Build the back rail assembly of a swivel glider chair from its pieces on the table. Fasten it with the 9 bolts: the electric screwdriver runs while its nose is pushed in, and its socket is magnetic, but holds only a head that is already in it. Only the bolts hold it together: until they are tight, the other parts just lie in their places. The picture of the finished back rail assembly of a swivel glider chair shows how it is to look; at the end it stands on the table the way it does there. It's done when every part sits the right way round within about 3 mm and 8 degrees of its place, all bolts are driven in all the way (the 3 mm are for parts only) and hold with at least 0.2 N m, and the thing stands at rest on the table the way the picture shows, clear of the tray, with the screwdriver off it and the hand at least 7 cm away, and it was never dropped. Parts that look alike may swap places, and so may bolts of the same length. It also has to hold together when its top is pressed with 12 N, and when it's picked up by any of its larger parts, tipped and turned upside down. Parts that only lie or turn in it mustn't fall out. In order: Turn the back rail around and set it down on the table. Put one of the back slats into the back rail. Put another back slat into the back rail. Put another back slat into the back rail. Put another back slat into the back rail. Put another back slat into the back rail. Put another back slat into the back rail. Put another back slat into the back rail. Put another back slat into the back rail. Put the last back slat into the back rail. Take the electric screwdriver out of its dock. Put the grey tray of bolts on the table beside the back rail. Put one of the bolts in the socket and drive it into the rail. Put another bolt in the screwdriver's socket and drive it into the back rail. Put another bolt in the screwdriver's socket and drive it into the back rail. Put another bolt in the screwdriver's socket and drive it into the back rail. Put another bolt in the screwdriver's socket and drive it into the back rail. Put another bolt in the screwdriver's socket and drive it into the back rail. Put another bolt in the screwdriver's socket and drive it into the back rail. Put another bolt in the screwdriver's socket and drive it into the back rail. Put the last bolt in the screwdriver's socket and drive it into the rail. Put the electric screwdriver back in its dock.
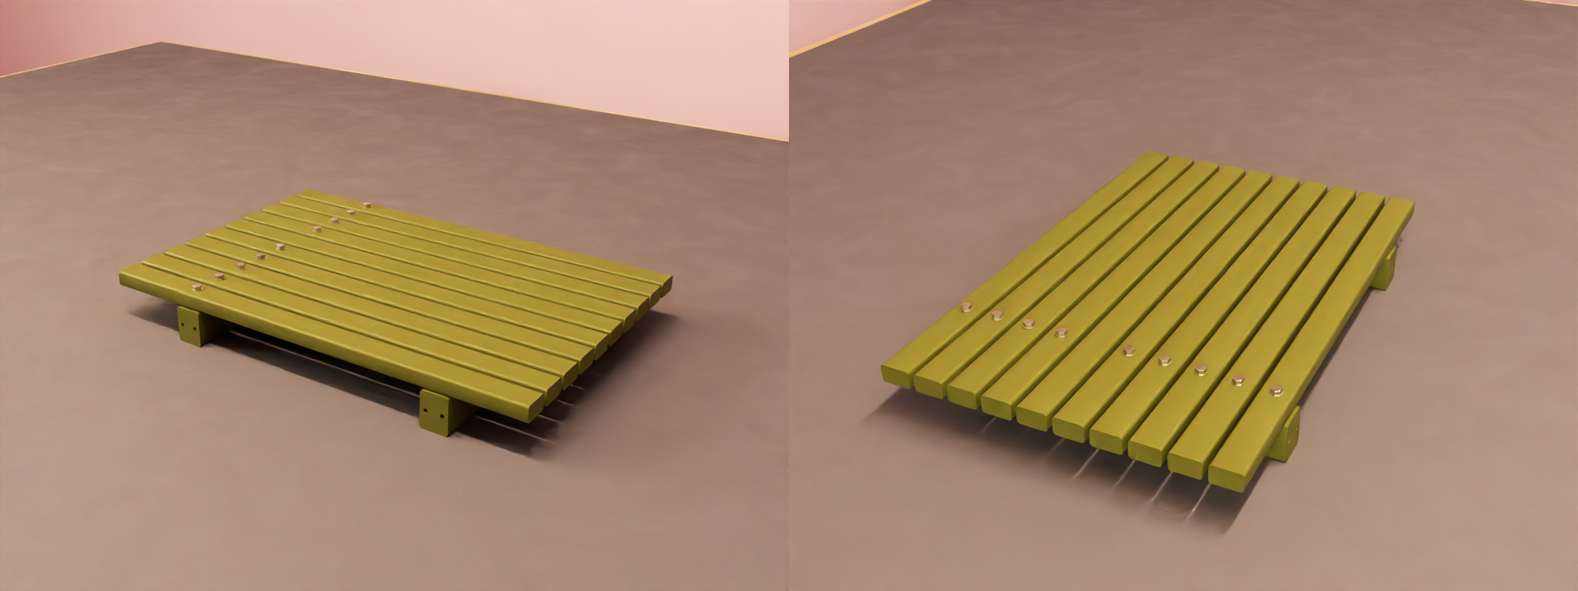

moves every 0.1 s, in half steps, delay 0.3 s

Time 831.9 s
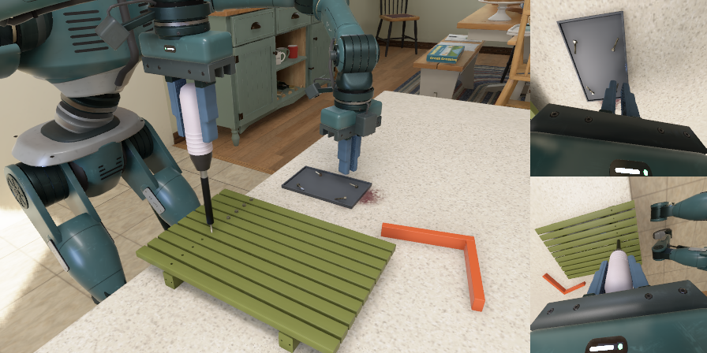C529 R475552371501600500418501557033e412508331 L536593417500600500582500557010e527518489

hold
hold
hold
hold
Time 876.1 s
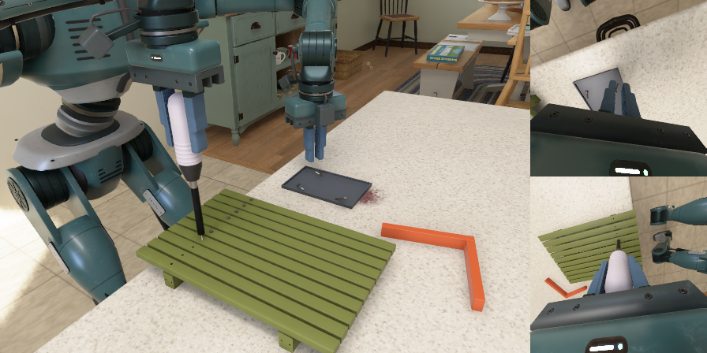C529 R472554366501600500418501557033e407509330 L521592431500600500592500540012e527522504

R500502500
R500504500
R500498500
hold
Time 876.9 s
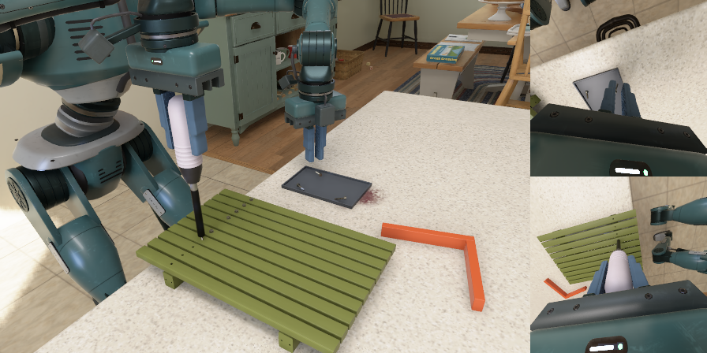C529 R472555366501600500418501557033e407509330 L521593431500600500592500540012e527522504

hold
hold
hold
hold
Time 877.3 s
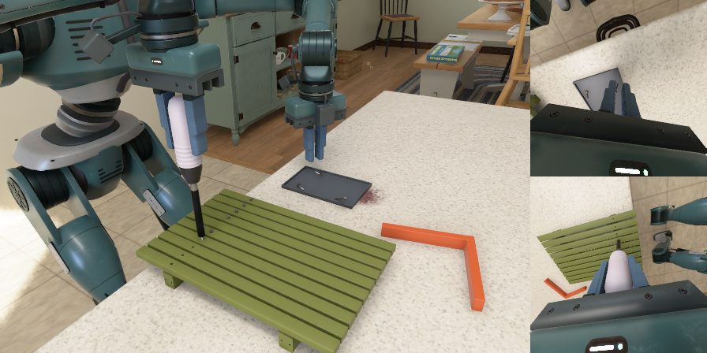C529 R472555366501600500418501557033e407509330 L521592431500600500592500540012e527522504

hold
hold
hold
hold
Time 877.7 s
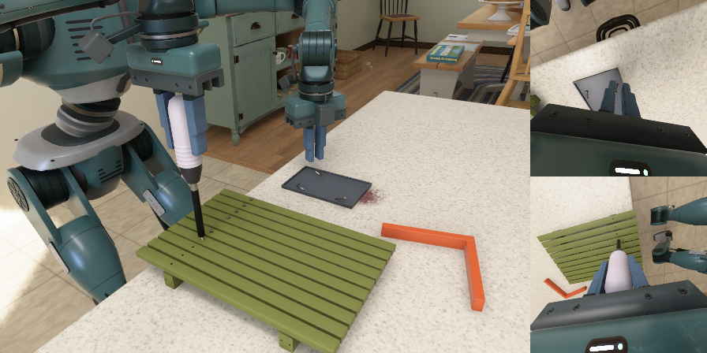C529 R472555366501600500418501557033e407509330 L521592431500600500592500540012e527522504

hold
hold
hold
hold
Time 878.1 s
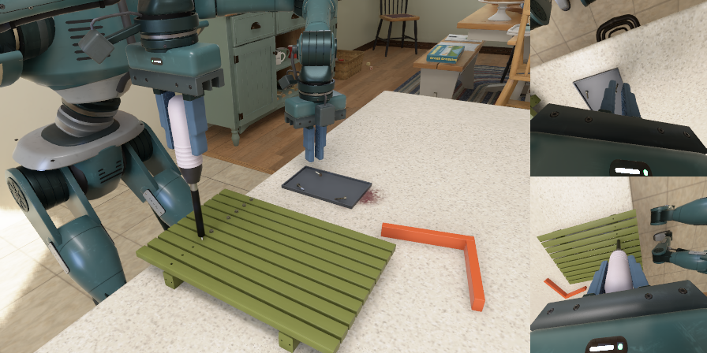C529 R472555366501600500418501557033e407509330 L521592431500600500592500540012e527522504

hold
hold
R500500500
R499502498
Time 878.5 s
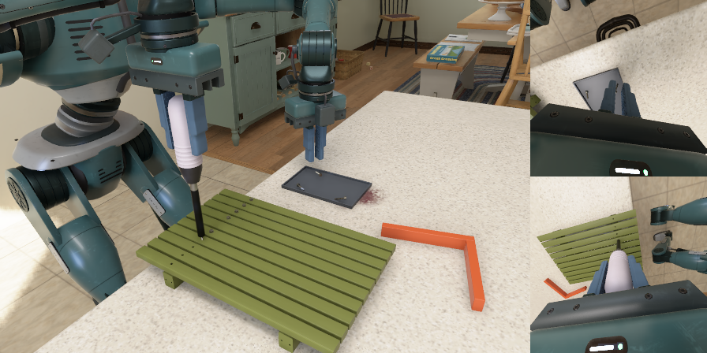C529 R472555366501600500418501557033e407509330 L521592431500600500592500540012e527522504

hold
R498502497
R498502497
R498502497
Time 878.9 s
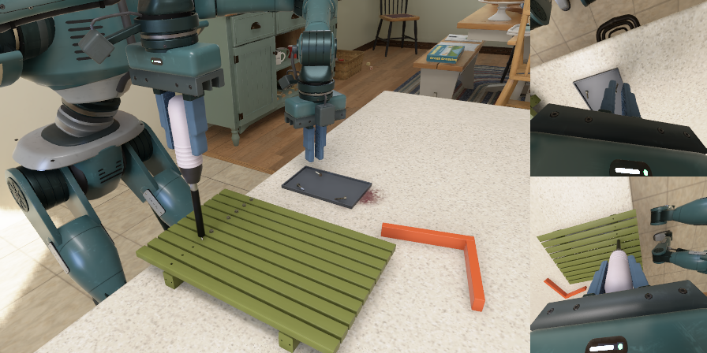C529 R472555366501600500418501557033e406509330 L521592431500600500592500540012e527522504

R499500498
hold
R501500502
R502500503
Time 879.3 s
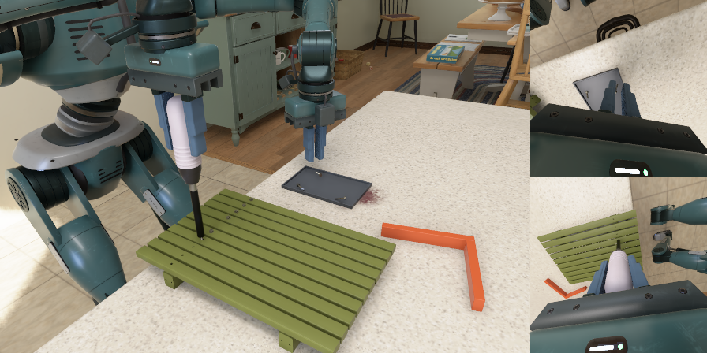C529 R472555366501600501418501557033e406510329 L521592431500600500592500540012e527522504

R502500503
R502500503
R502500503
R502500503
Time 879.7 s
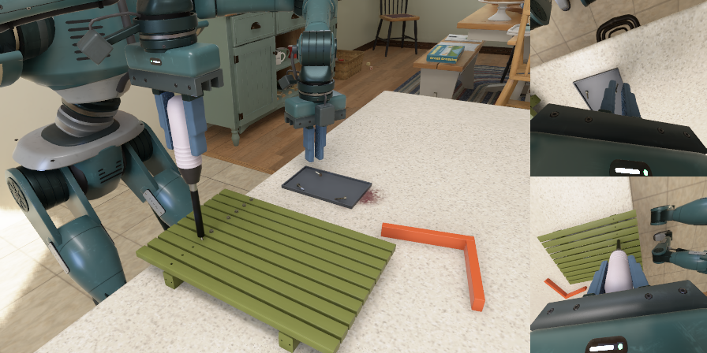C529 R472555366501600500418501557033e406509330 L521592431500600500592500540012e527522504

hold
hold
R499500498
hold
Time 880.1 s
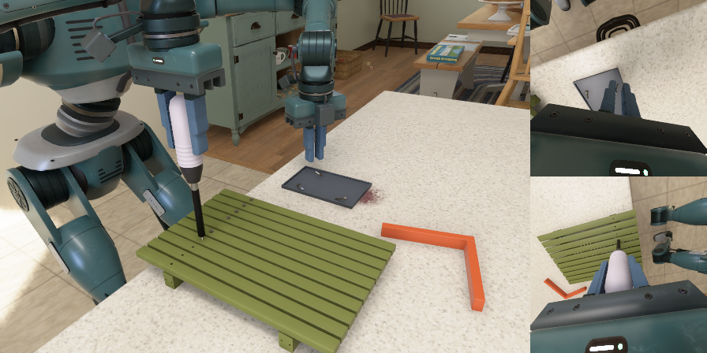C529 R472555367501600499418501557033e407509330 L521592431500600500592500540012e527522504

R499500498
R499500498
hold
hold
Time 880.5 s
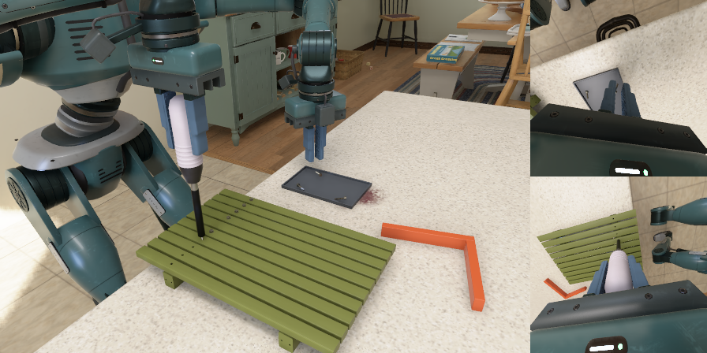C529 R472555367501600500418501557033e407509330 L521592431500600500592500540012e527522504

hold
hold
Re512558498
hold
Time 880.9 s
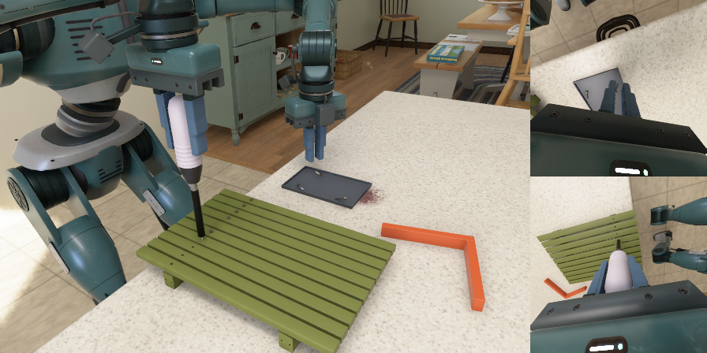C529 R472555366501600500418501557033e407509330 L521592431500600500592500540012e527522504

hold
hold
hold
hold
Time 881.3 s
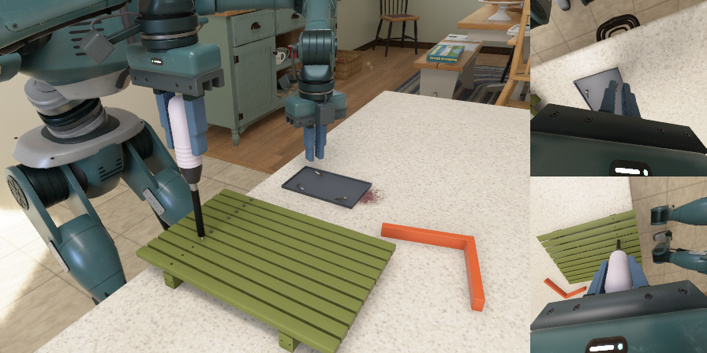C529 R472555366501600500418501557033e408517329 L521592431500600500592500540012e527520504

hold
hold
hold
hold
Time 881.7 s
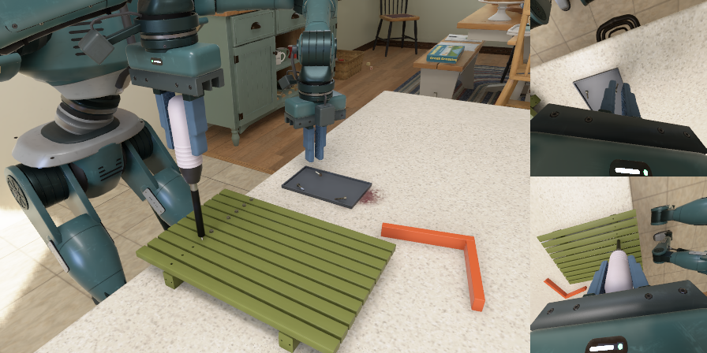C529 R472555366501600500418501557033e408517329 L521592431500600500592500540012e527521504

hold
hold
R500502500
R500506500
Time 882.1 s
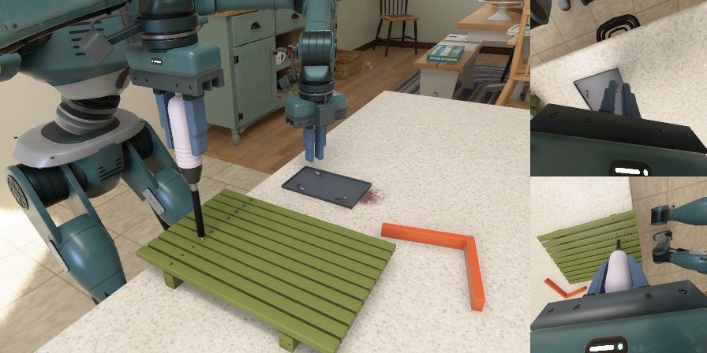C529 R472555366501600500418501557033e408517329 L521592431500600500592500540012e527520504

R500510500
hold
hold
hold
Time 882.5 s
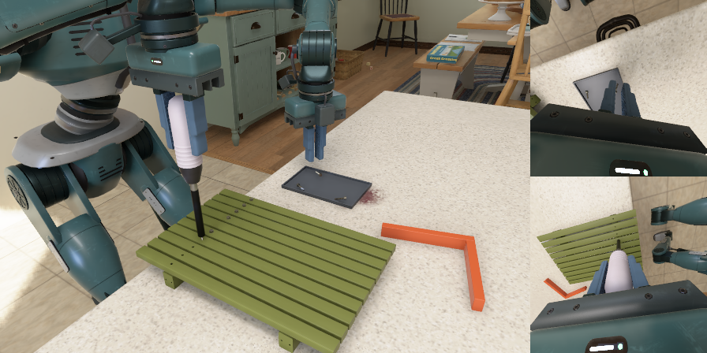C529 R472555366501600500418501557033e408517329 L521592431500600500592500540012e527520504

hold
hold
R500508500
hold
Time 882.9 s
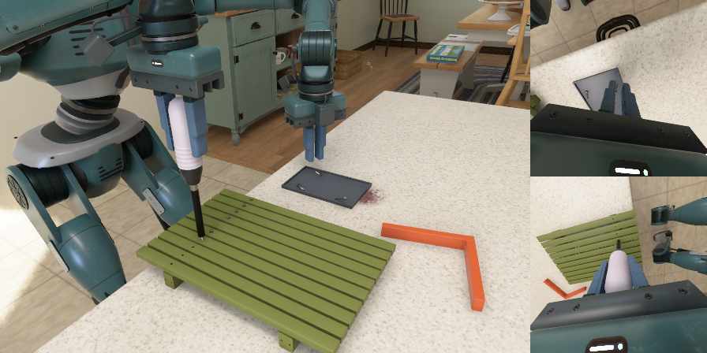C529 R472555366501600500418501557033e408517329 L521592431500600500592500540012e527520504

hold
hold
R499508498
hold
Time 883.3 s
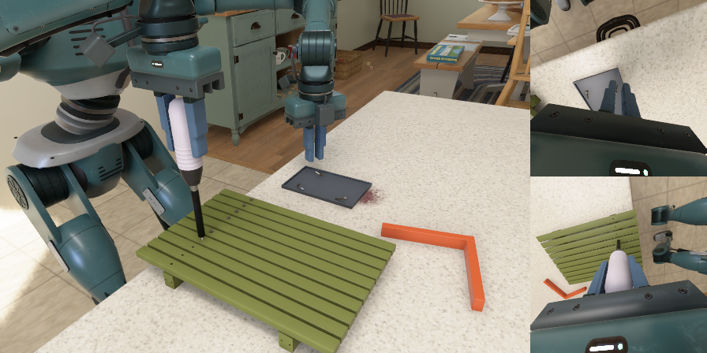C529 R472555366501600500418501557033e408517329 L521592431500600500592500540012e527521504

hold
R500508500
hold
hold
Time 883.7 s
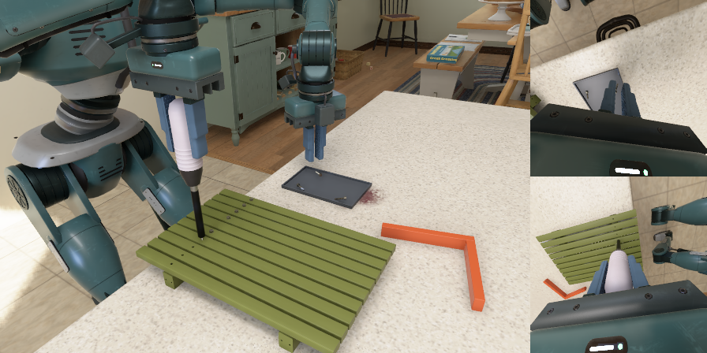C529 R472556366501600500418501557033e408517329 L521592431500600500592500540012e527521504

R500508500
hold
hold
hold
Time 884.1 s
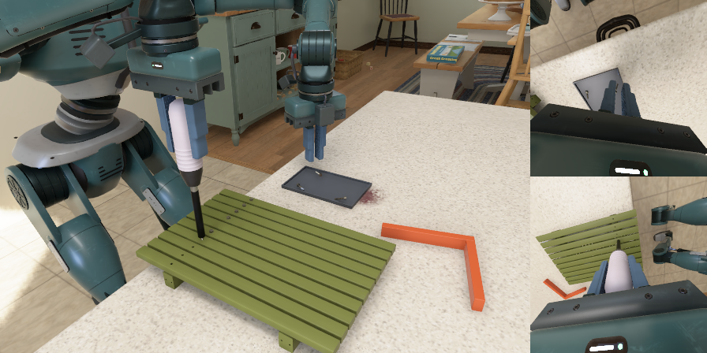C529 R472556366501600500418501557033e408517329 L521592431500600500592500540012e527521504

R500508500
hold
hold
R499508498
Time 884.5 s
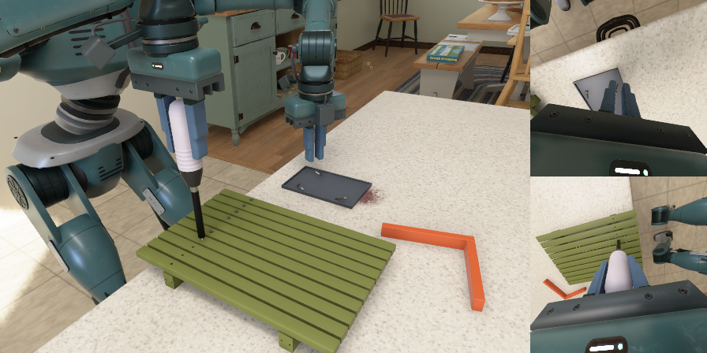C529 R472556366501600500418501557033e408517329 L521592431500600500592500540012e527520504

hold
R500508500
R500508500
hold
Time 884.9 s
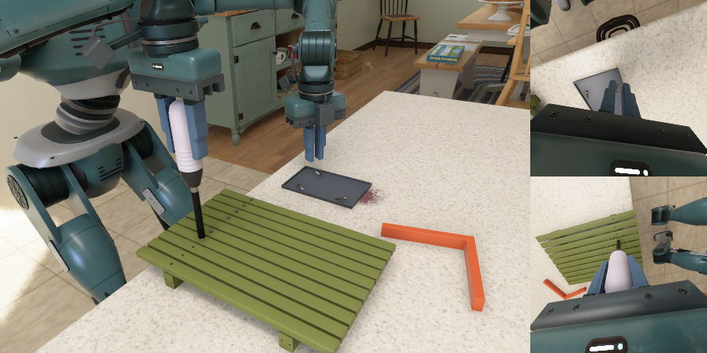C529 R472556366501600500418501557033e408517329 L521592431500600500592500540012e527520504

hold
R500508500
hold
hold
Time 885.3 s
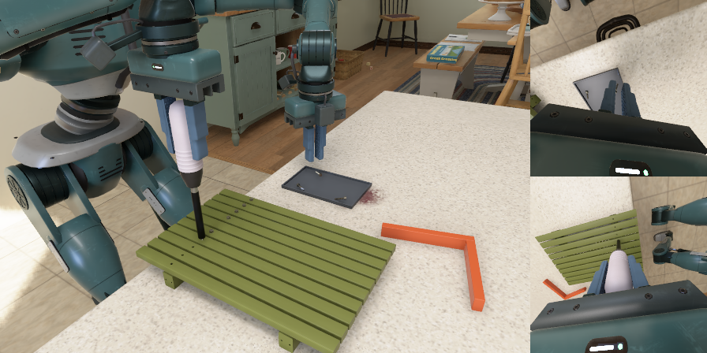C529 R472556366501600500418501557033e408518329 L521592431500600500592500540012e527520504

R499508498
hold
R500508500
R500508500
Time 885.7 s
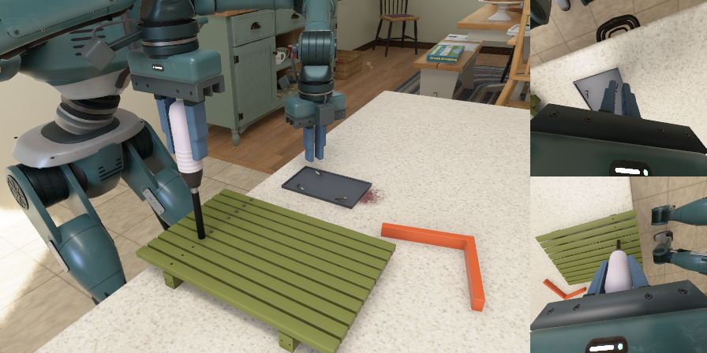C529 R472556366501600500418501557033e408518329 L521592431500600500592500540012e527520504

hold
hold
R500510500
hold
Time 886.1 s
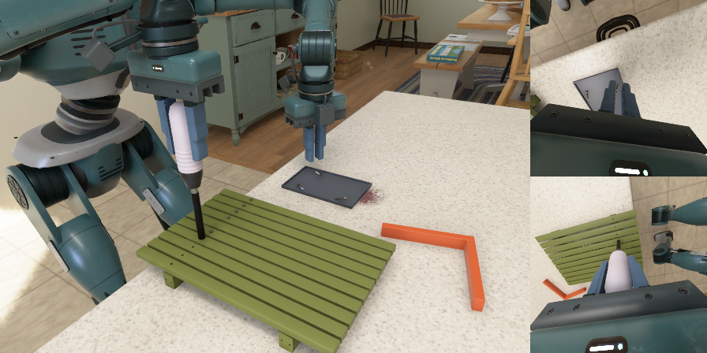C529 R472557366501600500418501557033e408518329 L521592431500600500592500540012e527520504

hold
hold
hold
hold
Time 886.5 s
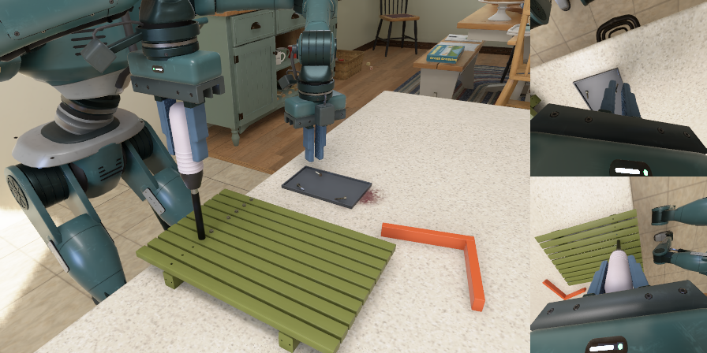C529 R472557366501600500418501557033e408518329 L521592431500600500592500540012e527520504

R499510498
hold
hold
hold
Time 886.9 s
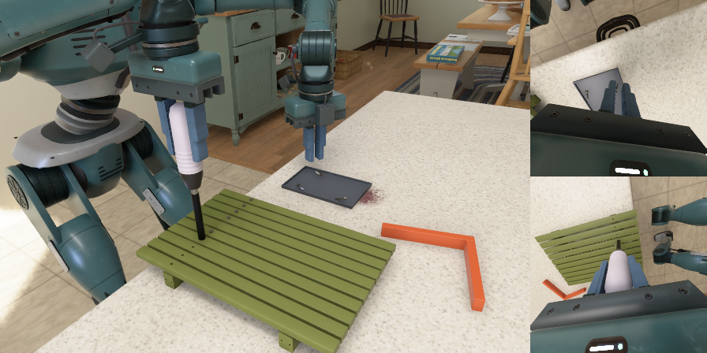C529 R472557366501600500418501557033e408518329 L521592431500600500592500540012e527520504

hold
hold
R500510500
hold
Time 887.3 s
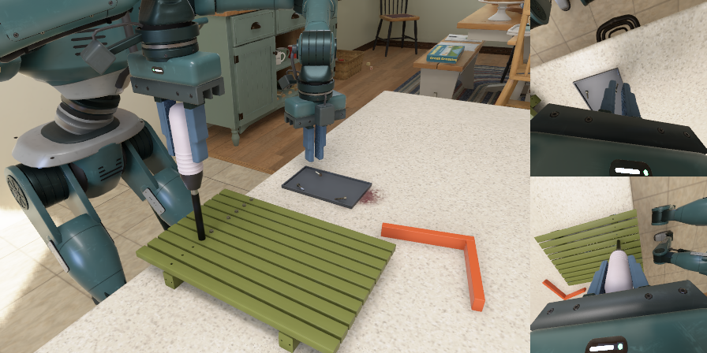C529 R472557366501600500418501557033e408518329 L521592431500600500592500540012e527520504

hold
hold
hold
hold
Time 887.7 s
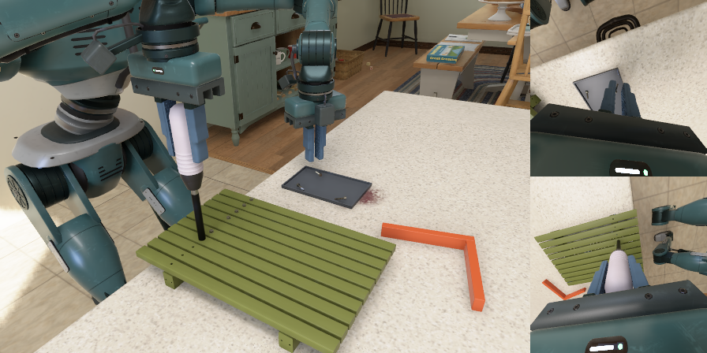C529 R472557366501600500418501557033e408518329 L521592431500600500592500540012e527520504

hold
hold
hold
hold
